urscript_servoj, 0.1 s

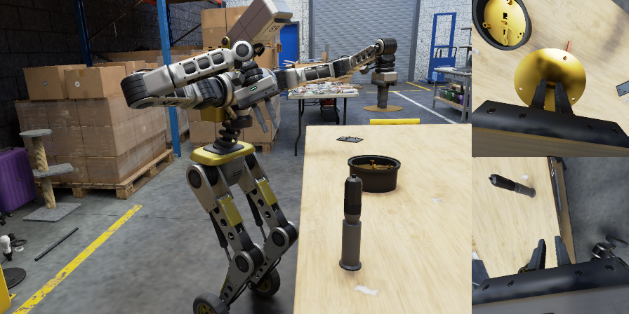R joints 119 76 -95 125 -90 88 -71, 409 -299 275, 42 0 -91, -78 -50 -37, 19. L joints 99 55 -81 89 -85 107 80, 470 313 250, 0 0 -100, -71 71 0, 17. Torso joints 347. Base. Camera 970 -1031 467, -66 70 -28, 74 67 -6
servoj([2.0796, 1.3179, -1.6610, 2.1787, -1.5682, 1.5426, -1.2388]) # right
rq_move(211) # right
servoj([1.7300, 0.9588, -1.4078, 1.5518, -1.4803, 1.8702, 1.3967]) # left
rq_move(215) # left
set_torso([0.347])
set_base([0.000, 0.000, 0.0000])

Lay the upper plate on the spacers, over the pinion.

servoj([2.0794, 1.3188, -1.6612, 2.1793, -1.5685, 1.5416, -1.2393]) # right
servoj([1.6980, 0.8315, -1.4151, 1.5112, -1.4967, 1.8288, 1.4827]) # left
rq_move(255) # left
set_base([0.000, 0.000, -0.0002])
